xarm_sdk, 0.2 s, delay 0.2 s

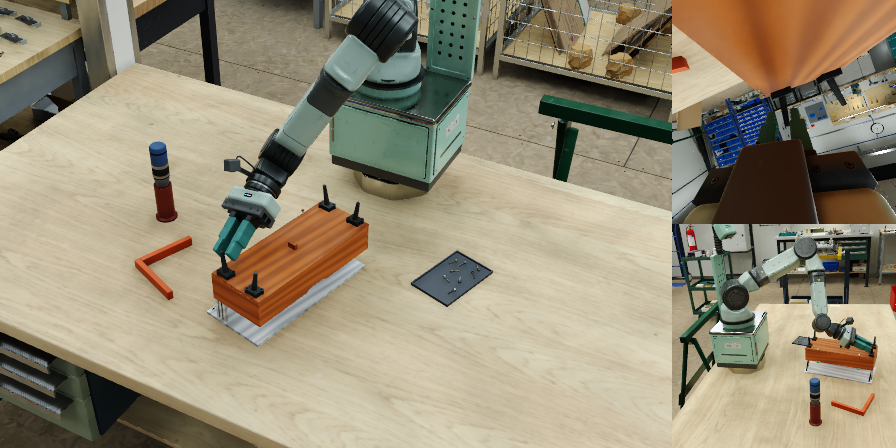R 582 -75 161, 89 -2 -46, 12 98 18, 20. Camera 1664 733 1239, -70 -38 -61, -47 88 0
arm.set_servo_cartesian([582.0, -74.7, 161.0, 158.1, 60.4, 153.7])
arm.set_gripper_position(180)

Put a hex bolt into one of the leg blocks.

arm.set_servo_cartesian([568.4, -75.6, 176.9, 158.1, 60.4, 153.7])
